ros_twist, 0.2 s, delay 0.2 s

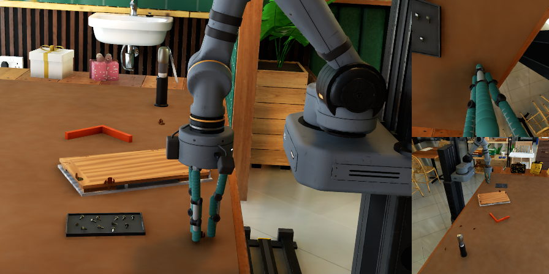R 326 169 19, -1 -1 -100, -39 -92 1, 24. Base. Camera 340 1294 528, -1 -96 -28, -100 -1 6

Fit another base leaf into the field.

twist: {linear: {x: 0.002, y: -0.001, z: -0.001}, angular: {x: 0.00, y: 0.00, z: 0.00}}
gripper: {position: 0.024}
cmd_vel: {linear: {x: 0.000, y: 0.000}, angular: {z: 0.00}}
